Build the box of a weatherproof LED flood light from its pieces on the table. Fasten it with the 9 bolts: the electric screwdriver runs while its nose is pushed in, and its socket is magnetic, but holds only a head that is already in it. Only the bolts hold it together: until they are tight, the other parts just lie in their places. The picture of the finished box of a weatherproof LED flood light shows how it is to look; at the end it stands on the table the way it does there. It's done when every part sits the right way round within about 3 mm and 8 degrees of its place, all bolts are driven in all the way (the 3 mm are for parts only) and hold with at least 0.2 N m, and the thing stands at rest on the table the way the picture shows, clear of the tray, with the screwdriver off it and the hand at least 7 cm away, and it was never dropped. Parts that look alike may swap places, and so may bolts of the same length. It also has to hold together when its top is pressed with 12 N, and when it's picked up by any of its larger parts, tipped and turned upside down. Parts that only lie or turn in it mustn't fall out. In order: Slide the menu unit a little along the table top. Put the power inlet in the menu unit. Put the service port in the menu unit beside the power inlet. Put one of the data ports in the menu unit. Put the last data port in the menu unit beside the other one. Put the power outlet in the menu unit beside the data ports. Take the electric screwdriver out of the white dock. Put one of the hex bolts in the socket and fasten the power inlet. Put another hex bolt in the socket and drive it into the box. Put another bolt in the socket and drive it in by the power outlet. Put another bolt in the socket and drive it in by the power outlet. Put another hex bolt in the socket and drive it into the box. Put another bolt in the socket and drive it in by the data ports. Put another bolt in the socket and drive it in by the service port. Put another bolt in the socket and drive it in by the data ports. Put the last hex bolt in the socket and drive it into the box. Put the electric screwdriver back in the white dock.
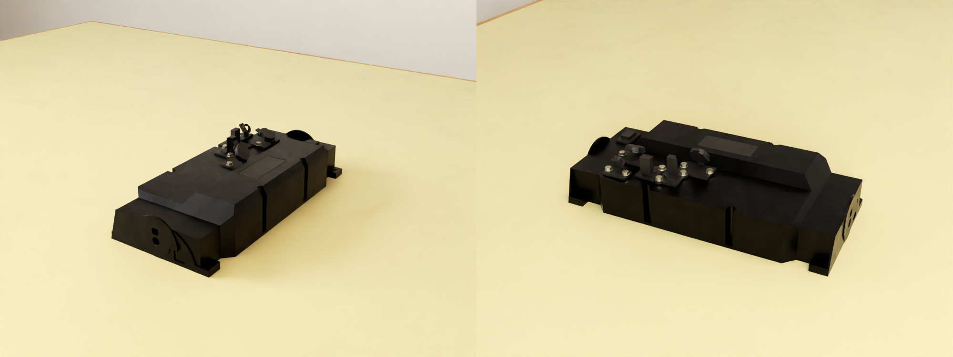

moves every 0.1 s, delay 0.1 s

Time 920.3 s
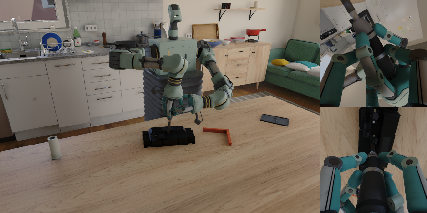C525 R510623496489599502526501597025t500478645i517508646m482509646e451563521 L512614498401506485515504401020t500528646i507489642m493489642e592617574

Rt500498500i502502500m497502500 Lm509518490
Rt500497500i503502500m497502500
Rt500495500i505504500m495503500
Rt500495500
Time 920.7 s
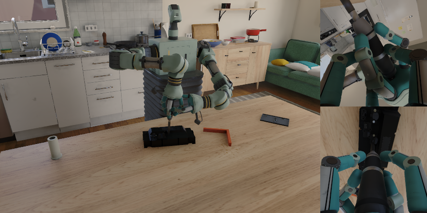C525 R510623496489599502526501597032t500475646i520510646m479511646e451563521 L512614498401506485515504401020t500528646i507489642m493489642e592617574

Rt500498501i504503501m497503501
Ri502502501
hold
R500497501 Lm508518490
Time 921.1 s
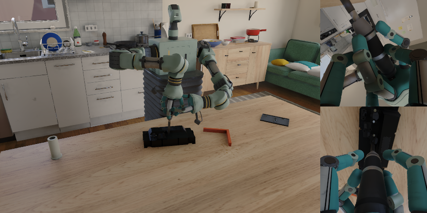C525 R510623496489599502526501597041t500471647i525514647m475514647e451563521 L512614498401506485515504401020t500528646i507489642m493489642e592617574

R500496501t500499500 Li491518490
R500496501500500497500
R500496500501500493500
R499497500501500493500 Lt500473487m508518491
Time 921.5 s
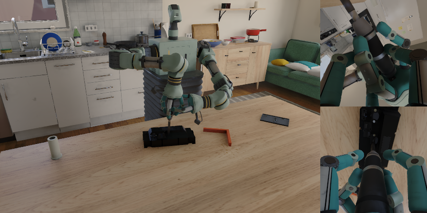C525 R510622496490600502526500597041t500471647i525514647m475515647e451563521 L512614498401506485515504401020t500529646i507489642m493489642e592617574

hold
R500500502
R501502503
R501502503 Lm507518491
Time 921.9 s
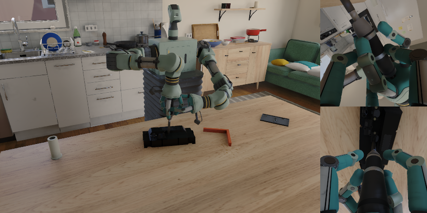C525 R510622496495600503526498597041t500471647i525514647m475515647e448564522 L511614498401506485515504401020t500528646i507489642m493489642e592617574

R500501502
Li492518490
Rt500505500i496498500m504497500
Rt500512500i491495500m510494500
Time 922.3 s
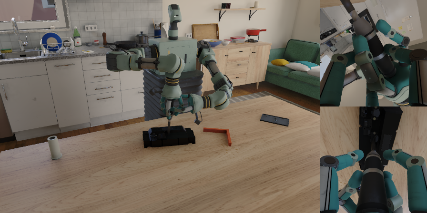C525 R510623496495600503526498597041t500471647i525514647m475515647e448565522 L512614498401506485515504401020t500528646i507489642m493489642e592617574

Rt500507498i492495497m508495497
Rt500515493i481489490m519489490
Rt500521488i474485482m526485482 Li492518491
Rt500523488i473484482m527484482 Lm506519492
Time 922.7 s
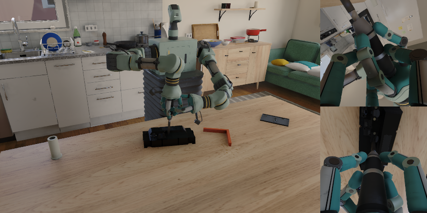C525 R510623496495600503526498597025t500478646i518510645m483510645e448565522 L512614498401506485515504401020t500528646i507489642m493489642e592617574

hold
Ri474485483
Rm525485483
hold
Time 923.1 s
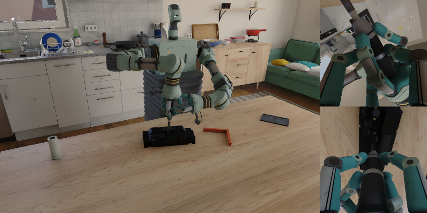C525 R510623496495600503526498597024t500479645i517509645m484510645e448565522 L512614498401506485515504401020t500528646i507489642m493489642e592617574

R501497501
Li493518491
Lm505519492
Lt500473486
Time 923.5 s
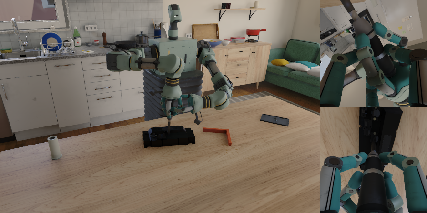C525 R510623496495600503526498597024t500479645i517510645m484510645e448565521 L512614498401506485515504401020t500529646i507489642m493490642e592617574

hold
Rm525484483
hold
hold
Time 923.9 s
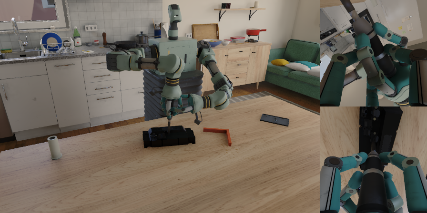C525 R510623496495600503526498597024t500479645i517510645m484510645e448565521 L512614498401506485515504401020t500529646i507490642m493490642e592617574

Lt500483493i494507495m505508495
Lt500497499i499502499m501502499
Ri474484482 Lt500501500i501499500m499500500
Lt500503500i502499500m498499500
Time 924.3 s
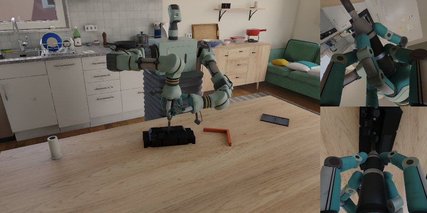C525 R510623496495600503526498597024t500479645i517510645m484510645e448565521 L512614498401506485515504401021t500530646i507489642m493489642e592617574

Lt500503500i503499500m497499500
Lt500506500i510496502m490496502
Lt500509500i518494503m480493503
Lt500506501i518495504m482495504
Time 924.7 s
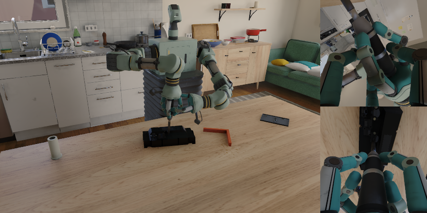C525 R510623496495600503526498597024t500479645i517509645m484509645e448565521 L512614498401506485515504401032t500535646i513487643m488487643e592617574

Lt500501501m486497503
Lt500496501i507499502
Li504499501
Lt500497500m498500500
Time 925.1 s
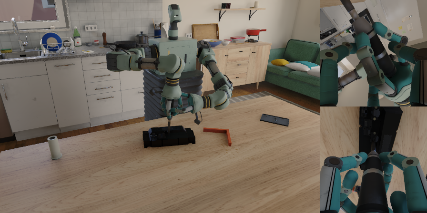C525 R510623496495600503526498597024t500479645i517509645m484509645e448565521 L512614498401506485515504401053t500537647i528483647m471483646e592617574

hold
Li501500500
hold
hold
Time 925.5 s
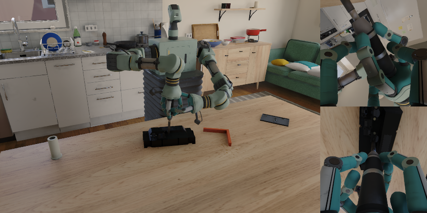C525 R510623496495600503526498597024t500479645i517509645m484509645e448565521 L512614498401506485515504401053t500535647i530482647m470483646e592617574

Rm524483482
hold
hold
Rm524483483 L501498502m499499501
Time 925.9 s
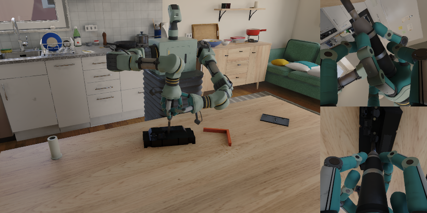C525 R510623496495600503526498597024t500479645i517509645m483509645e448565521 L512614498401506485515504401054t500535647i530482647m470483646e592617574

R500498502 L502498502m498499501
L505498502
Ri475484482 L510498503m499500500
L514498504
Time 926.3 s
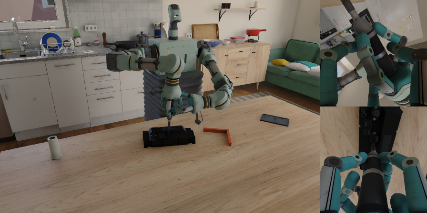C525 R510623496495600503526498597024t500479645i517509645m483509645e448565521 L512614498401506485515504401055t500535647i530482647m469482647e592617574

L516498505m500501500
L519498505
L527497506m501500500
R501498501500500501500 L535496507
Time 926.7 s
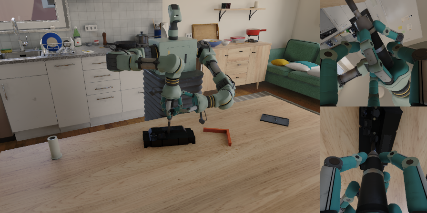C525 R510623496495600503526498597024t500479645i517509645m483509645e448565521 L518614499401506485515504401054t500535647i530482647m469483647e596618575

R503498499502500503500 L542495508
R506499497503500505500 L544495508
R509499495506500508500 L544495508
R511500493507500510500 L539495508
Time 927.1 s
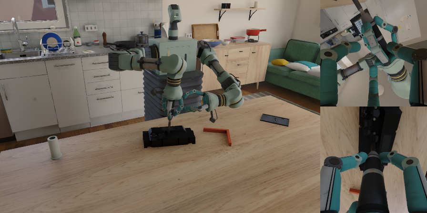C525 R511623495492599506526496597024t500479645i517509645m483509645e450564521 L532613501401506485515504401054t500535647i530482647m470482647e605617578

R513501492508500512500 L530496507
R514502492509500513500i475483483 L520497506
R514502492509500513500 L510498504
R513503493508500512500
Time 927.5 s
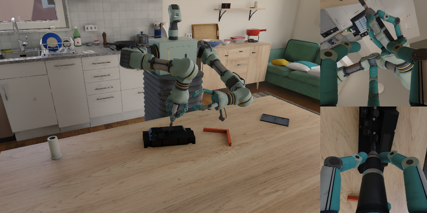C525 R515624492478596516527490596024t500479645i517509645m483509645e464561519 L542612502401506485515504401054t500535647i530482647m470482647e611616581

R510502495506500509500i475483482
R507500497504500507500 L500499502
R504497499
R503493500500500501500
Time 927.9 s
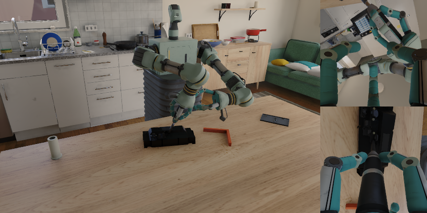C525 R518625490468592524528485595023t500479645i517509645m483509645e479560519 L542612502401506485515504401054t500535647i530482647m470482647e612616581

R501487501499500499500
R500483502498500498500
R498480503498500497500
R498481503497500497500
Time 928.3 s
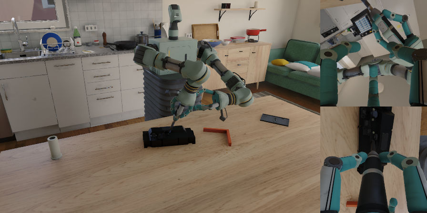C525 R518621490469592523528486595023t500479645i517509645m483509645e481559519 L542612502401506485515504401054t500535647i530482647m470482647e612616581

R498486503
hold
Rm524483483
hold
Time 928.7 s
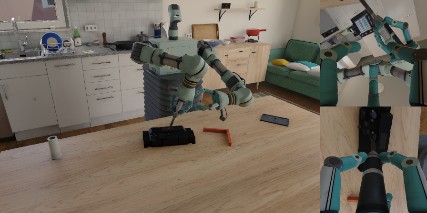C525 R518618490471593521528488595023t500479645i517509645m483509645e477556520 L542613502401506485515504401054t500535647i530482647m470482647e612616581

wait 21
Rm523482483
Ri476482482
hold
hold
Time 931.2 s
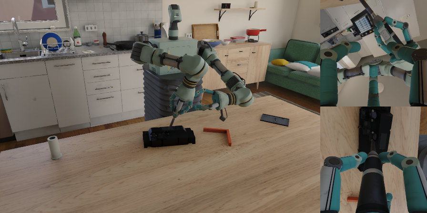C525 R518618490471593521528488595024t500479646i517509645m483509645e478556520 L542612502401506485515504401054t500535647i530482647m470482647e612616581

hold
hold
hold
hold
hold
hold
hold
hold
hold
hold
hold
hold
hold
hold
hold
hold
hold
hold
hold
Rm523483483
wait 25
Rt500523488m523483484
hold
hold
hold
hold
hold
hold
Ri477482482
hold
hold
hold
hold
hold
hold
hold
hold
hold
hold
R500497502 L502499502t500498499i498501499m502501499
R501493503500500499500 L507500504498500498500t500495499i494504498m507504498
R503487505501499497500 L515502507496500495500t500491498i490506497m511507497
R508483511501498493500 L528504514493501490500t500490497i488507496m513508496
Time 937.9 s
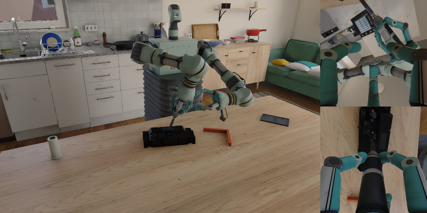C525 R518617490471593521528487595024t500479646i517509645m483509645e477555520 L543613503401506485515503401050t500533646i528483646m471483646e612616581

R515481519501496488500 L539505519490501487500t500494499i494504499m506504499
R523485530502494483500 L549506522488502484500t500494499i493504498m507504498
R530489537502493480500 L552507524486503482500t500504502i506497503m493496503
R534494542502493478500 L554509524486504481500t500505502m493496503
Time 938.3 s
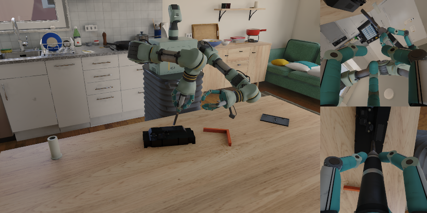C525 R522612495481596521522483596024t500479646i517508645m483509645e473554520 L555615507403518485514491401028t500524644i518489643m482490644e622613586

R536496543501493477500 L554510524486505481500t500504502i505497503m495497503
R536498544501493477500 L554510523487505481500t500498500i497501500m504502500
R536499543501492477500 L554509524487506481500t500493498i491505497m510506497
R536499543500492477500 L554508524488507481500t500490497i488507495m513507495
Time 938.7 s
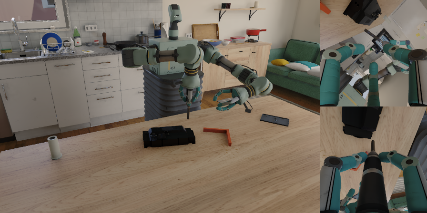C525 R535611509505597522508478597024t500479646i517508645m483509645e466561519 L573620515408536485505473404037t500527646i523487646m477487646e635607594

R536499542499492477500 L553509524488508481500t500495499i494504498m507504498
R536499542499493476500 L553510524489508481500t500494499i494504498m506504498
R535500541499493477500 L553512524489509481500t500495499i495503499m505503498
R534501540498494478500 L553511523489510481500t500495499i494503499m505503498
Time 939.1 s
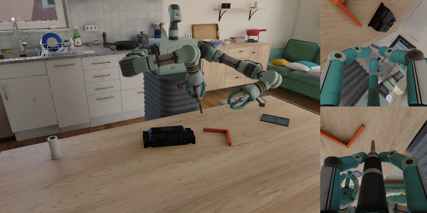C525 R548611524528593522493479597023t500479646i517508645m483509645e463572518 L592624523417554485490459409016t500519644i513493643m488493643e644600602

R532501537498494480500e508535500 L552510522489510481500t500499500i499500501m501500500
R525501530498496484500 L552510522490511481500t500497500i497501500m503501500
R517501521499497488500 L552511522491511481500t500496499i497502499m503502499
R508499511 L552511522492512481500i496503498m504503499
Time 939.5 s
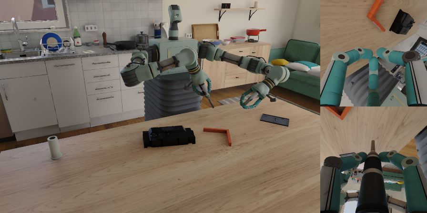C525 R560612536548585523482484597023t500479646i517508645m483509645e465583518 L611628530429569486470452418007t500515644i509495643m492495642e650593609

L553512523492512481500t500500501i500500501m500500501
Rm522482484 L553512524493513482500t500498500i497501499m503501499
R499498501i477483483 L554511524493513482500t500497500i496502499m504502499
L553511523494514482500t500496499i495502498m505502498
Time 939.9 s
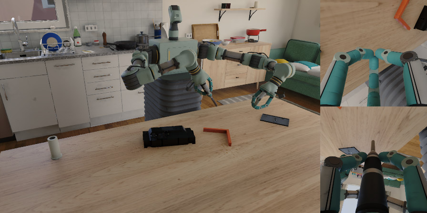C525 R563612539552582523480486597023t500479646i517508645m483509645e465586518 L630633538444582487448454428003t500512644i508496643m493497642e655588616

L552511521494514481500t500500501i499500500m501500500
L551511521495514481500t500497499i495502498m505502498
L550510521496514481500i494502498
L549510522497514482500t500496498i494503497m506503497
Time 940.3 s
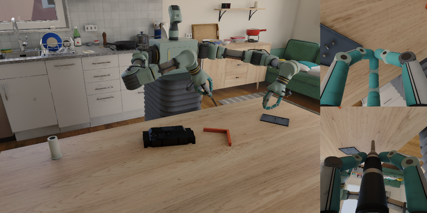C525 R563612539552582523480485597023t500479646i517508645m483509645e465586518 L649638545461591489428462442001t500510644i507497643m494497643e657584621

L545509521498513484500i494503497m506503497
L535507517498510488500t500496499
L524505512499507491500
L512502507
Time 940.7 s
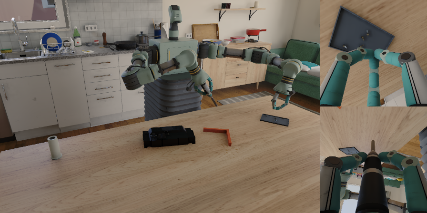C525 R563612539552582523480485597023t500479646i517508645m483509645e465586518 L666642552477597491414475455000t500509644i507497643m494498643e659582626

L504499503500502497500t500496498i493503497m507503497
Lt500495498
hold
Li492503496m508503496
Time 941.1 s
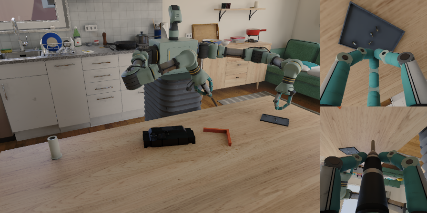C525 R563612539552582523480485597023t500479646i517508645m483509645e465586518 L670643554481598491412479458000t500509644i506497644m494498643e659581627

Lm508504496
hold
Lt500495498i492504496
Lt500494497
Lm508504495
Li491504495m509504495
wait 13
Rm522481484
hold
hold
hold
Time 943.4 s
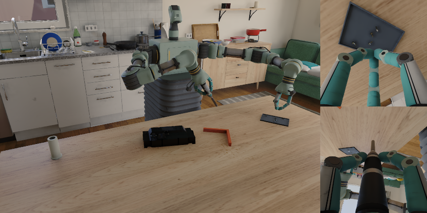C525 R563612539552582523480485597023t500478646i517508645m483508645e465586518 L669643554481598491412479458000t500509645i506497644m495498644e659581627

hold
hold
hold
hold
hold
hold
hold
Ri477484483
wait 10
L498501501t500502502i503497503m496497503
L497504500
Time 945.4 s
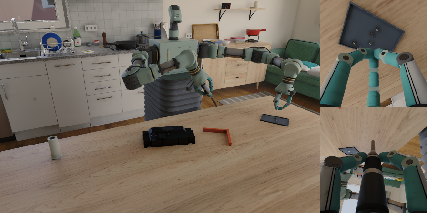C525 R563612539552582523480485597023t500479646i517508645m483508645e465586518 L669643554481598491412479458000t500509645i506497644m495498644e659581627

L495512499i503497502m496497502
L492520497
L491526497
L491526497
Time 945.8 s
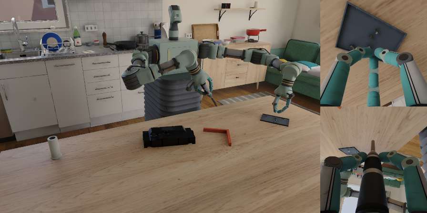C525 R563612539552582523480486597023t500479646i517508645m483508645e465586518 L668648553481598491412479458006t500511647i509494647m490495647e659583626

L493522499
L495516499
L496510500
L497505500
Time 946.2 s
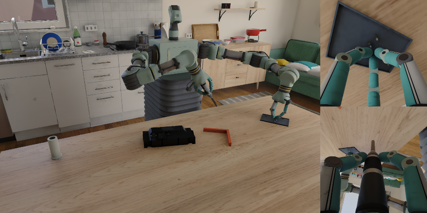C525 R563612539552582523480485597023t500479646i517508645m483508645e465586518 L666656552481598491412479458006t500511647i510494647m490495647e658588625

hold
hold
Ri477483484
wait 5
Rm522482484
L499500501i501500501
Lm500499501
L500500501
L501500501
L502500502
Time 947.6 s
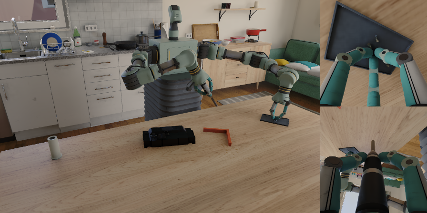C525 R563612539552582523480486597023t500479646i517508645m483508645e465586518 L666657552481598491412479458005t500511647i509495646m491495647e658589625

L502500502i502499501
L503501502
L503501502i502498501
L503501502m499497501
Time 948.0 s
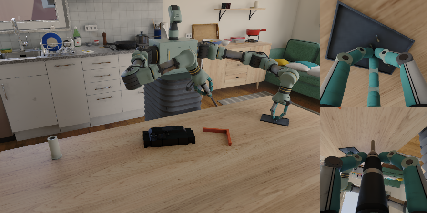C525 R563612539552582523480485597023t500479646i517508645m483508645e465586518 L667657552481598491412479458004t500511647i509496646m491496646e658589625

Li502497501
Lt500495500i497501501m504501501
L501501502i496501501
Lt500495500
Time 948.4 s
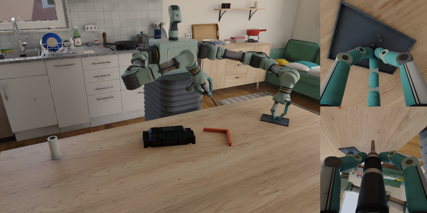C525 R563612539552582523480486597023t500479646i517508645m483508645e465586518 L667657552481598491412479458003t500510647i509496646m492496646e658589625

Lt500497499i497500499m503501499
L500502503t500491496i490504495m510504495
Lt500485492i483508489m517508489
Lt500481489i479511485m522511485
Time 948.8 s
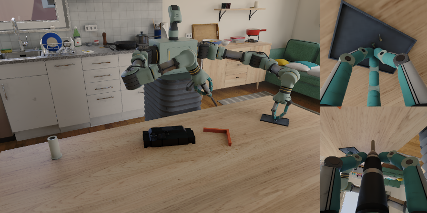C525 R563612539552582523480486597023t500479646i517508645m483508645e465586518 L668657552481598491412479458000t500508648i506497647m494498647e658589625

Lm520511485
hold
L500499501
L500497501
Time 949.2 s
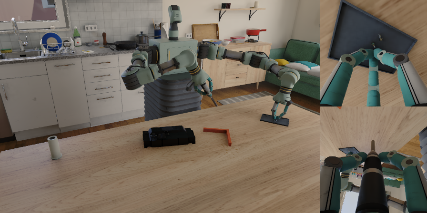C525 R563612539552582523480485597023t500479646i517508645m483508645e465586518 L668657552481598491412479458000t500507647i504497646m496498646e658589625

L500494501
L499488501m520512485
L498478501500498500500
L494471501501494501500
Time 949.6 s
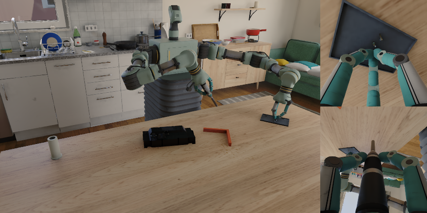C525 R563612539552582523480485597023t500479646i517508645m483508645e465586518 L668656552481598491412479458000t500507647i504497646m496497646e658588625

L486470500502486503500
L476476501504476506500
L467484502506465508500
L461491503508458510500
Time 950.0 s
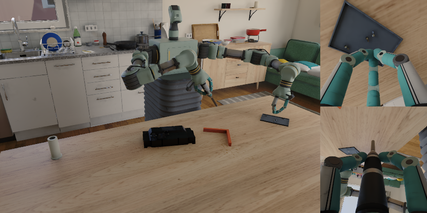C525 R563612539552582523480486597023t500479646i517508645m483508645e465586518 L665647552480597490419478446000t500507647i504497646m496497646e659584627

L457494503509454511500
L456496503510454512500
L456497503511453512500
Ri478483484 L456498503512454513500
